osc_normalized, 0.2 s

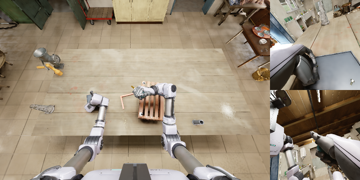R 334 0 374, -74 66 -10, 41 56 72, 0, tips 69 94 80, 21 32 67, 5 29 61, -10 28 58, -27 39 70. L 385 417 2, 16 13 -98, 61 -79 0, 1, tips 16 -35 109, 22 -58 110, 5 -43 74, -11 -40 66, -27 -38 59. Base. Head 0 69. Camera 216 0 869, 36 0 -93, 0 -100 0

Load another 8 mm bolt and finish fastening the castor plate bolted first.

[0.000, 0.000, 0.000, 0.000, 0.000, 0.000, 0.99, 0.000, 0.000, 0.000, 0.000, 0.000, 0.000, 0.000, 0.000, 0.000, 0.000, 0.000, 0.000, 0.000, 0.000, 0.000, 0.005, 0.006, -0.007, 0.000, 0.000, 0.000, 0.99, 0.000, 0.000, 0.000, 0.000, 0.000, 0.000, 0.000, 0.000, 0.000, 0.000, 0.000, 0.000, 0.000, 0.000, 0.000, 0.000, 0.000, 0.000, 0.000, 0.000]
